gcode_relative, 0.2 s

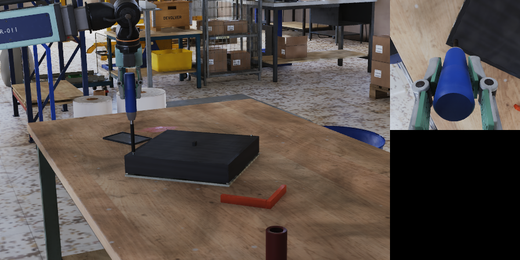R 528 -84 241, 5 18 -98, 96 -29 0, 32. Base. Camera -14 -1791 583, 38 89 -25, 92 -40 -2

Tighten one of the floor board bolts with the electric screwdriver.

G91 G1 X0.0 Y0.0 Z0.0 A0.0 B0.0 C0.0 S0.0
